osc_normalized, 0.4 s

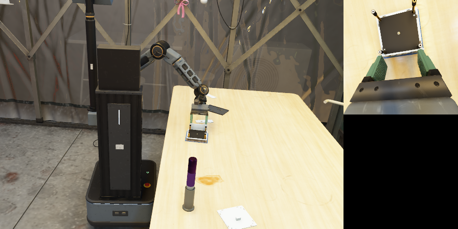R -232 -453 816, -60 9 -80, 17 99 -2, 73. Base. Camera -1890 -189 1613, 91 -6 -41, -4 -100 5

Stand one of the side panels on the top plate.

[0.009, 0.012, -0.006, 0.000, 0.000, 0.000, -0.41, 0.000, 0.000, 0.000]
